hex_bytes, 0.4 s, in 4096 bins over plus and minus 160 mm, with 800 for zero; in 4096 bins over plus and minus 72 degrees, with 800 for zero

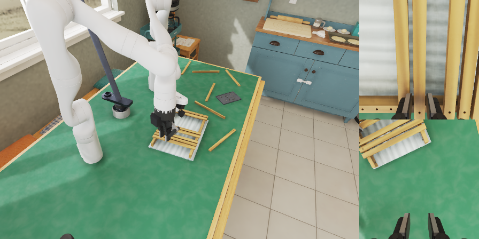R -24 618 589, 0 100 0, 72 0 -69, 24. L -31 817 859, -3 100 0, -33 -1 -94, 19. Camera 889, 4 67 74, 100 -5 0

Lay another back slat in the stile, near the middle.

800800800800800800B747F6809708800800800C5D
